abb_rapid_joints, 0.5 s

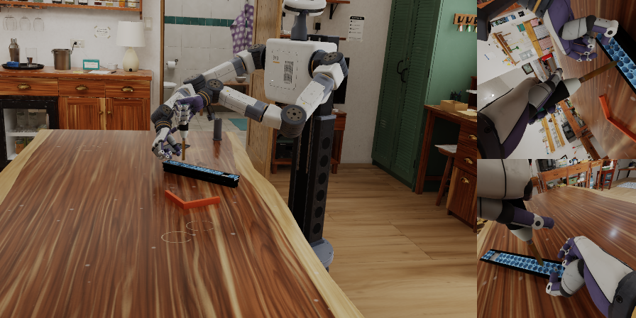R joints 65 16 -80 48 117 -34 -1, 695 20 58, -23 67 -70, 95 33 0, 21, tips 17 22 106, 17 72 108, 6 43 74, -10 40 66, -22 39 59. L joints 54 11 -56 86 -11 -78 -17, 715 92 202, 58 72 -38, -74 66 12, 0, tips 66 -96 78, 21 -33 82, 6 -28 69, -11 -26 62, -27 -28 57. Torso joints 665. Base. Camera 1687 1488 574, -64 -72 -28, -76 65 5
T_ROB_R: MoveAbsJ [64.9,16.5,-79.8,48.3,117.4,-34.2,-1.3], vmax, fine, tool0;
T_ROB_R: g_MoveTo 21.1;
T_ROB_R: Set_thumb [16.7,21.7,106.1];
T_ROB_R: Set_index [16.6,72.1,107.7];
T_ROB_R: Set_middle [6.1,43.5,74.3];
T_ROB_R: Set_ring [-9.9,40.2,66.1];
T_ROB_R: Set_little [-21.5,39.1,59.2];
T_ROB_L: MoveAbsJ [53.9,11.3,-56.2,85.7,-10.7,-77.6,-16.9], vmax, fine, tool0;
T_ROB_L: g_MoveTo 0.0;
T_ROB_L: Set_thumb [65.9,-95.9,77.8];
T_ROB_L: Set_index [20.7,-33.0,81.9];
T_ROB_L: Set_middle [5.5,-28.2,69.2];
T_ROB_L: Set_ring [-10.7,-26.4,61.9];
T_ROB_L: Set_little [-27.0,-28.3,56.6];
Set_torso [665.1];
Set_base [0.0,0.0,0.0];

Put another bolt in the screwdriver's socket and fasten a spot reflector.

T_ROB_R: MoveAbsJ [64.9,16.6,-79.9,48.5,117.3,-34.1,-1.2], vmax, fine, tool0;
T_ROB_R: g_MoveTo 21.3;
T_ROB_R: Set_thumb [16.6,21.5,106.2];
T_ROB_R: Set_index [16.5,72.2,107.6];
T_ROB_R: Set_middle [6.1,43.5,74.4];
T_ROB_R: Set_ring [-9.9,39.7,65.8];
T_ROB_R: Set_little [-20.8,38.9,59.4];
T_ROB_L: MoveAbsJ [53.6,11.1,-56.3,84.8,-11.0,-76.8,-16.5], vmax, fine, tool0;
T_ROB_L: Set_thumb [64.5,-95.2,80.0];
T_ROB_L: Set_index [20.8,-32.7,77.6];
T_ROB_L: Set_middle [5.4,-30.7,63.1];
T_ROB_L: Set_ring [-11.3,-29.1,57.6];
T_ROB_L: Set_little [-26.2,-28.5,55.8];
